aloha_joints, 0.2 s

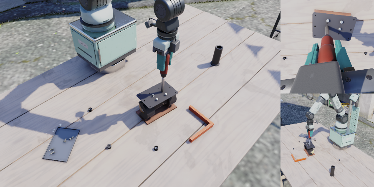R joints 2 25 0 114 0 41 -10, 427 -47 247, -1 0 -100, 14 -99 0, 34. Camera 879 -612 814, -51 49 -71, 70 71 -1
[0.038, 0.444, -0.001, 1.997, 0.001, 0.707, -0.179, 0.36]

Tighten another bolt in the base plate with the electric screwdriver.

[0.040, 0.445, 0.001, 2.004, 0.004, 0.696, -0.180, 0.00]
